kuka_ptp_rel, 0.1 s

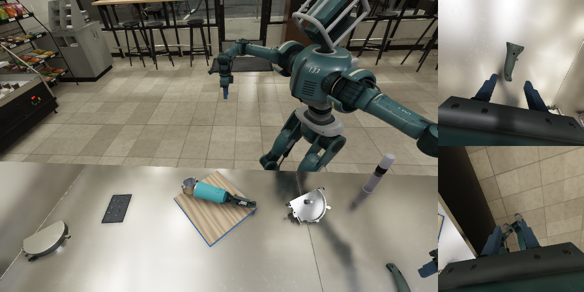R joints 93 66 -85 116 -85 96 79, 399 -289 1017, -1 0 -100, -49 -87 0, 40. L joints 112 96 -120 43 -82 83 6, 215 781 925, 5 -3 -100, 85 -52 6, 58. Torso joints 410. Base. Camera 821 750 1618, -24 -71 -67, -93 37 -6

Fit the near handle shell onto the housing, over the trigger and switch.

R: PTP_REL {A1 0.52, A2 -0.12, A3 0.31, A4 -0.18, A5 0.53, A6 0.64, A7 0.01}
L: PTP_REL {A1 0.48, A2 0.20, A3 1.22, A4 0.22, A5 -1.38, A6 1.05, A7 0.22}
SET_torso({t1 -12.0})
